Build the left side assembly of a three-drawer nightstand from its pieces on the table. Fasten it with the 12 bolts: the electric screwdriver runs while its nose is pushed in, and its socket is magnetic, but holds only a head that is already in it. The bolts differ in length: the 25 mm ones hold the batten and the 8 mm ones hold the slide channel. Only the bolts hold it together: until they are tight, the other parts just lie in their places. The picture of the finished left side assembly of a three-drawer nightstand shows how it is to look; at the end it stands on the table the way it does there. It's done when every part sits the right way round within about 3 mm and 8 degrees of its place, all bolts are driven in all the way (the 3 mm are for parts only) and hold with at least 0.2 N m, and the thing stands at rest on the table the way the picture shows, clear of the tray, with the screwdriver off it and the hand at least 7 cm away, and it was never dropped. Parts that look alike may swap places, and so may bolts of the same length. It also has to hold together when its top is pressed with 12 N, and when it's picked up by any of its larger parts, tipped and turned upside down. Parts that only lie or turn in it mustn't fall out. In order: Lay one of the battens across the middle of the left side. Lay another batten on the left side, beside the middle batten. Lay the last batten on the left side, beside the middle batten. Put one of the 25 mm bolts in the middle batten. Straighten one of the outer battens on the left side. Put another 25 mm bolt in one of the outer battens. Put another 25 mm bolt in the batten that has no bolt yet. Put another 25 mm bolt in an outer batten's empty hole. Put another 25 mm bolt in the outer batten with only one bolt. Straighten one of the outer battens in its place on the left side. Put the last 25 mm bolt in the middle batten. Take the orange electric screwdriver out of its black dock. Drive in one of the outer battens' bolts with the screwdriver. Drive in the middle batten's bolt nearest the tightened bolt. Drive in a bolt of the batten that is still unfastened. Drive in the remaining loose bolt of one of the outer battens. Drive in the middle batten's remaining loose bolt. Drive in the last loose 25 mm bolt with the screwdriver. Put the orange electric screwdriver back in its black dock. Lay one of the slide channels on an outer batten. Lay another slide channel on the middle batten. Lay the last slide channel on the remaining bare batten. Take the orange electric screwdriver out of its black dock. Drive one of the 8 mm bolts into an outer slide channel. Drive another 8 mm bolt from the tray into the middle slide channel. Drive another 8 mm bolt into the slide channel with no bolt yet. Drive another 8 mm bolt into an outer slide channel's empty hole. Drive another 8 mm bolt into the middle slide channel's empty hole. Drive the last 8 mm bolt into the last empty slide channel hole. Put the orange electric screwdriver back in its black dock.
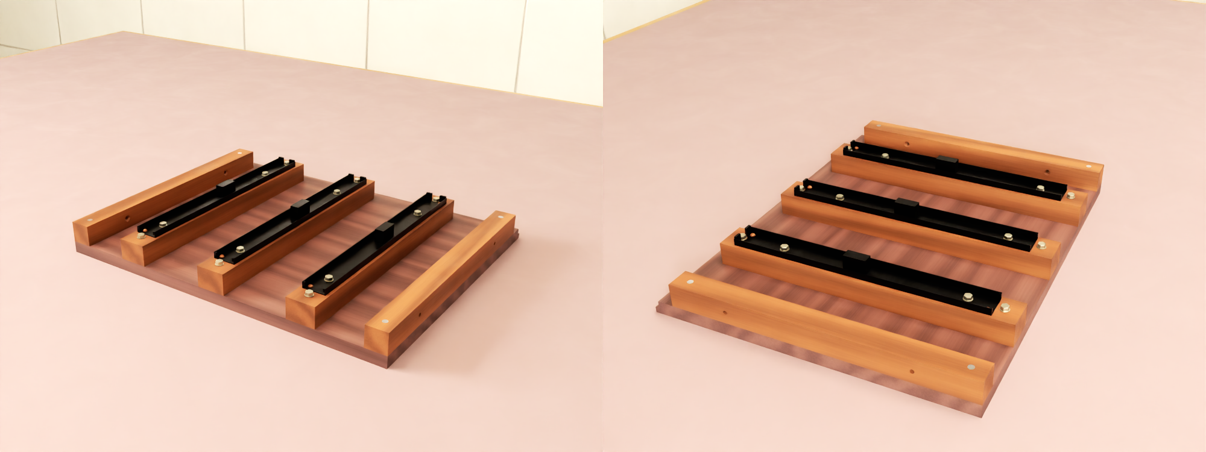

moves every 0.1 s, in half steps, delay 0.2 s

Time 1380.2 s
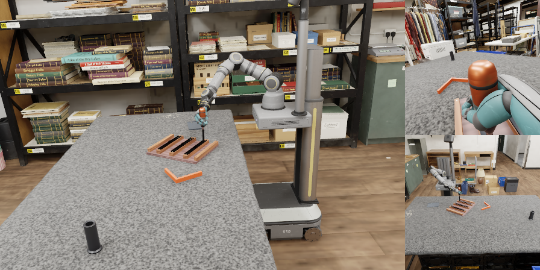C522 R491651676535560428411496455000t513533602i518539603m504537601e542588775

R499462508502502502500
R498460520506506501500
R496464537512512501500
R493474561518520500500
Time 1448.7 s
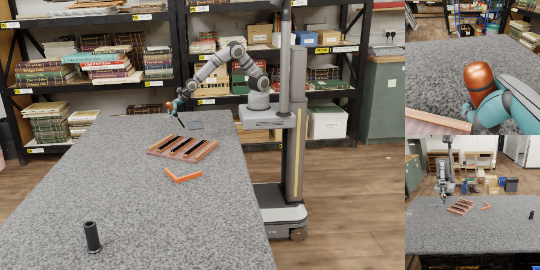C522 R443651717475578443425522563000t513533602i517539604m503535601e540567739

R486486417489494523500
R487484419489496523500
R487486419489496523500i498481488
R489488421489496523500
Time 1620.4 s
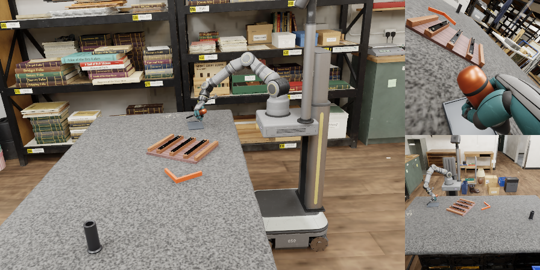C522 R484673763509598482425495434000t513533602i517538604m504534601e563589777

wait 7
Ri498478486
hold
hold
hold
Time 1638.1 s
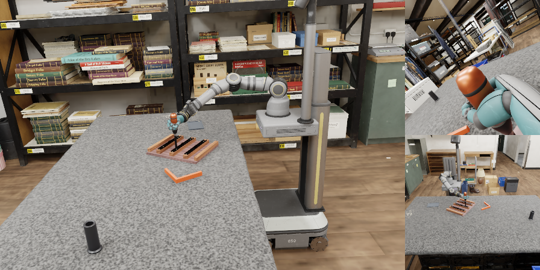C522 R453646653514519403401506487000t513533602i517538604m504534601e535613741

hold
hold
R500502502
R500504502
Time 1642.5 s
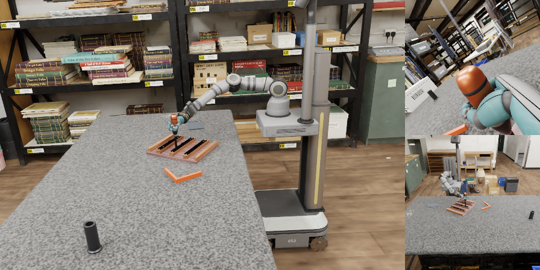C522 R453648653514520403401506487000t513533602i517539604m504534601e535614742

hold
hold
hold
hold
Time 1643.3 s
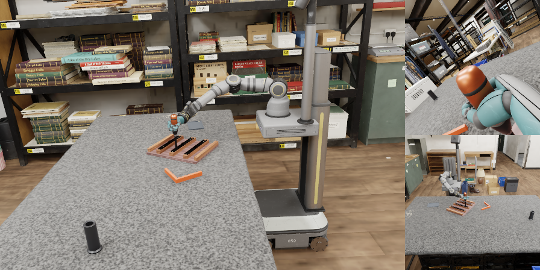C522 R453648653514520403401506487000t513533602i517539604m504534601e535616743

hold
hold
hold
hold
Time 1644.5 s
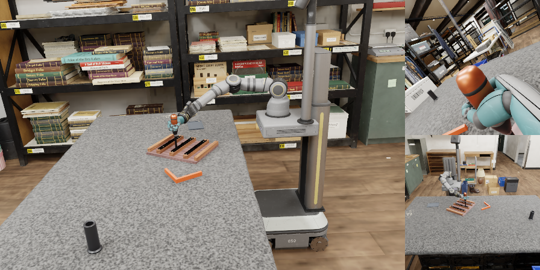C522 R453648653514520403401506487000t513533602i517539604m504534601e535616743

hold
hold
hold
hold
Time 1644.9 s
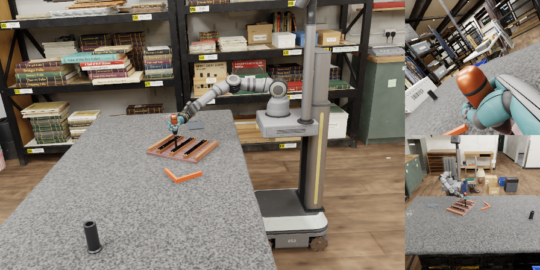C522 R453648653514520403401506487000t513533602i517539604m504534601e535616743

R498498500
R498494500t503514495i498485492
R498494500504500500500t501504499i500495498m500499500
R500498502510500501500t500499500i500501500m500501500
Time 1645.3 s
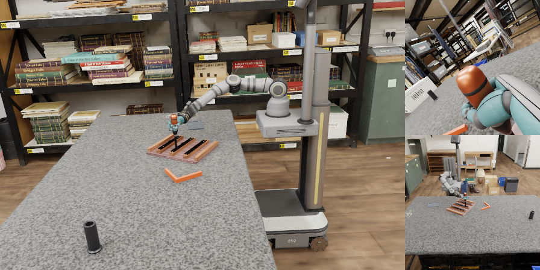C522 R453648653514520403401506487000t513533602i517539604m504534601e535616743

R502502502521498504500t500499500m500502500
R502504504529498505500t500498500i499501499m499503500
R500506504535498504500t500498500i500501499m499503500
R501506506539498506500t499498500i500501499m499503500
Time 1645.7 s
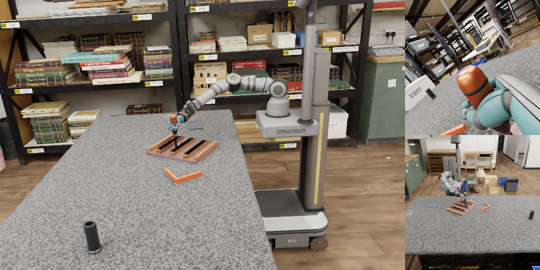C522 R453647653514524404401506487000t514532603i518542605m504535601e536613742

R501506506539498506500t499498500
R499506506539498506500
R498506504535498504500
R498504504529500503500
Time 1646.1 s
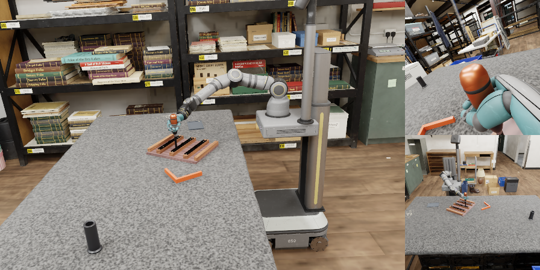C522 R453649654514543411401506487000t513529603i518543604m503538601e537605737

R498500504518500502500
hold
R500498502t500501499
Rt500497502i500504502m501505504
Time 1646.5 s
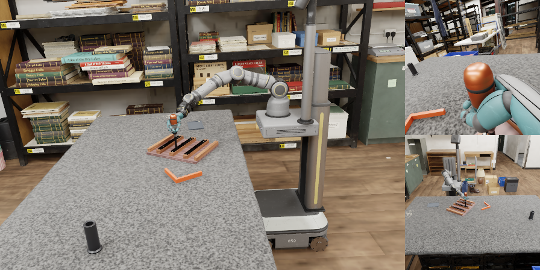C522 R453650655514557419401506487000t513528603i518543604m503539601e539600731

Rt501508499i499497499m501503503
Rt502519494i499489495m501498500
Rt503525488i499484491m501493496
Rt502520491i499487493
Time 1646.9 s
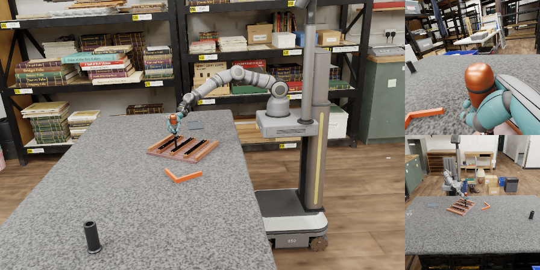C522 R453650655514559420401506487003t513528603i518545605m503542604e539599730

Rt503519491i499486493m501495497
Rm500496498
hold
hold
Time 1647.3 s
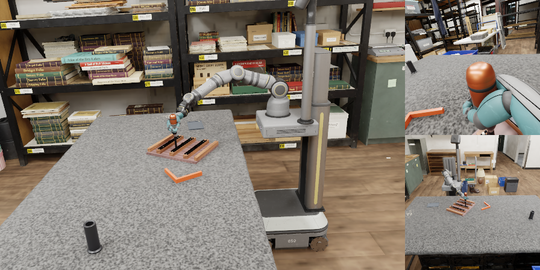C522 R453650655514558420401506487000t513534602i517541603m504538602e539599730

Rm501497499
Rm501497499
hold
Rm500496498
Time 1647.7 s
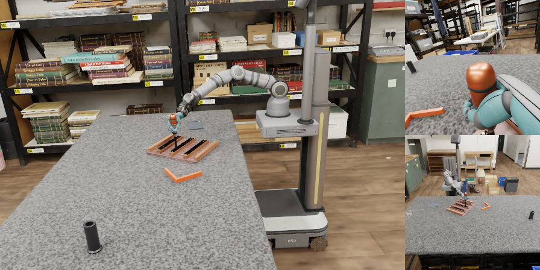C522 R453650655514558420401506487000t513534602i517541603m503538602e539599730

hold
Ri499485492
hold
hold
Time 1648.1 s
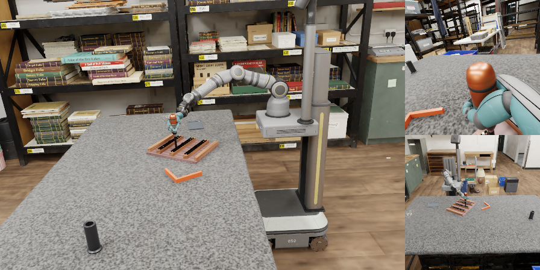C522 R453650655514558420401506487000t513534602i517541603m504538603e539599730

Ri499486493
hold
hold
Ri499485492
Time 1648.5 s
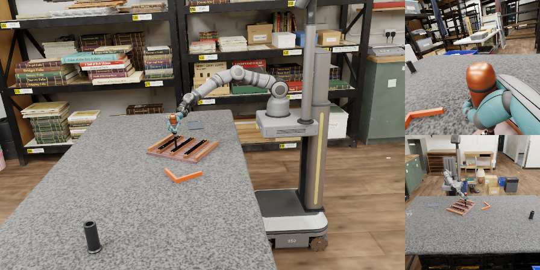C522 R453650655514558420401506488000t513534602i517540603m504538602e539599730

Rt502519491
hold
hold
Ri498486492
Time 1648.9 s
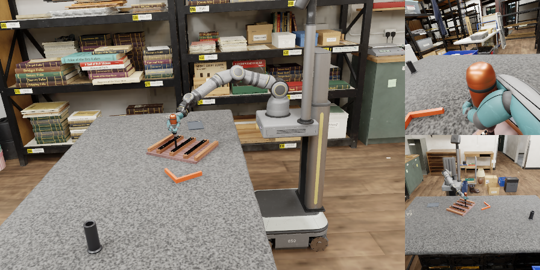C522 R453650655514558420401506487000t513534602i517541603m504538602e539599730

hold
hold
Ri498487493
hold
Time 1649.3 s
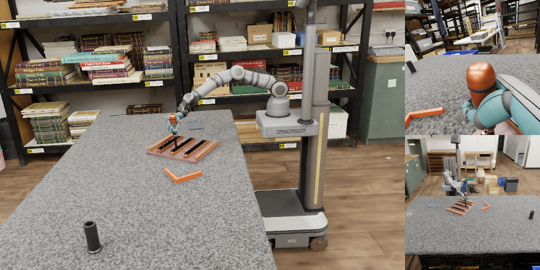C522 R453650655514558420401506488000t513534602i518540603m504538602e539599730

hold
hold
hold
hold
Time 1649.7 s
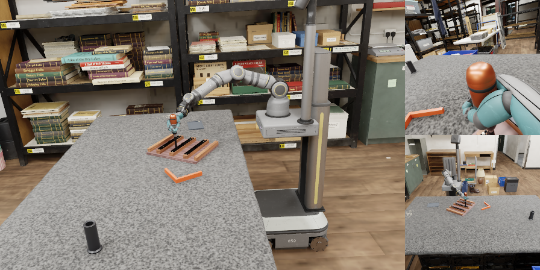C522 R453650655514558420401506488000t513534602i518540603m504538602e539599730

hold
hold
hold
hold
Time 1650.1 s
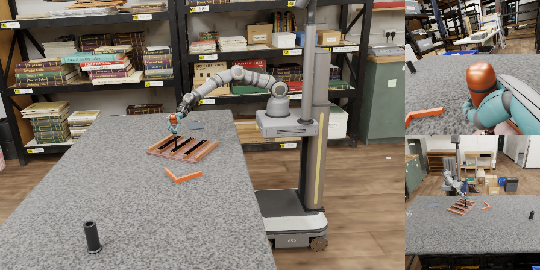C522 R453650655514558420401506488000t513534602i518540603m504538602e539599730

hold
hold
hold
hold
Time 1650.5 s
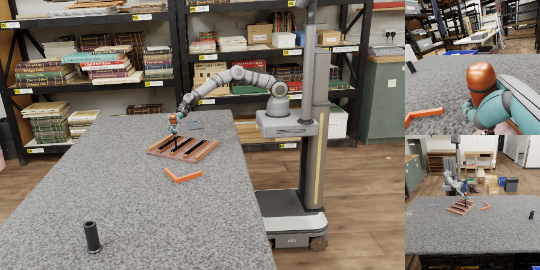C522 R453650655514558420401506488000t513534602i518540603m504538602e539599730

hold
hold
Rt503519491
hold
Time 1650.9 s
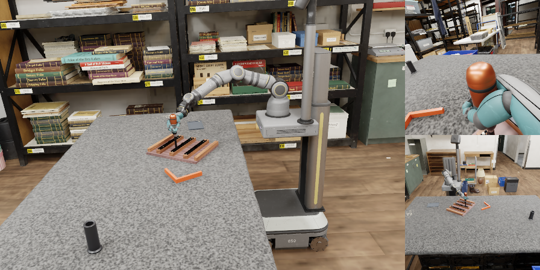C522 R453650655514558420401506488000t513534602i518540603m504538602e539599730

hold
hold
hold
hold
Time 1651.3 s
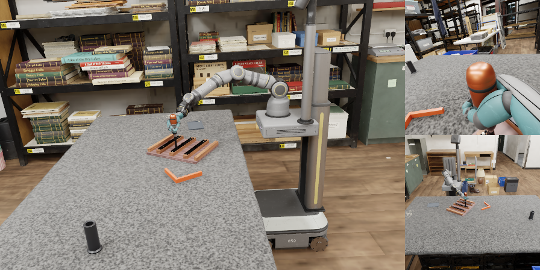C522 R453650655514558420401506488000t513534602i518540603m504538602e539599730

hold
hold
hold
hold
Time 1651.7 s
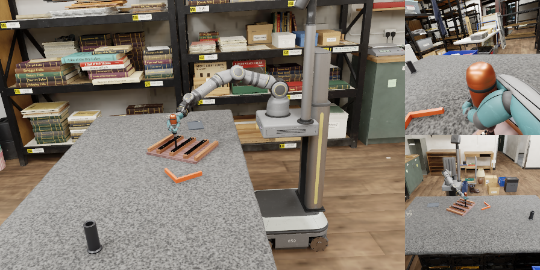C522 R453650655514558420401506488000t513534602i518540603m504538602e539599730

hold
hold
hold
hold
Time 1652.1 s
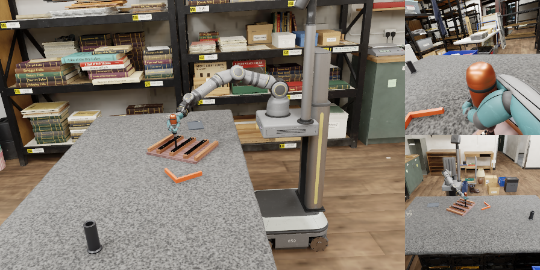C522 R453650655514558420401506488000t513534602i518540603m504538602e539599730

hold
hold
hold
hold
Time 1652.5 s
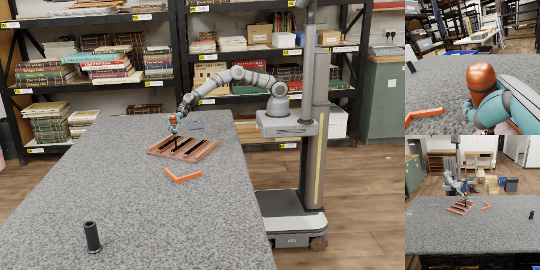C522 R453650655514558420401506488000t513534602i518540603m504538602e539599730

hold
hold
hold
hold
